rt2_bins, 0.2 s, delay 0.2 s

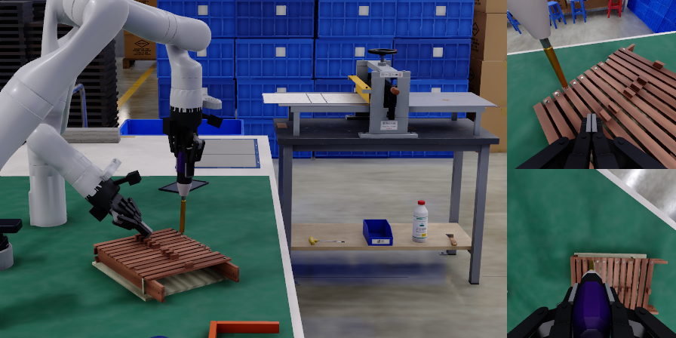R 458 54 230, -4 7 -100, 57 -81 -8, 34. L 357 16 86, 72 0 -70, -9 -99 -9, 0. Camera 585 -1731 669, 2 97 -24, 100 -2 0

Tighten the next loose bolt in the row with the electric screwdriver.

0 128 128 127 128 128 128 184 128 128 128 128 128 128 254
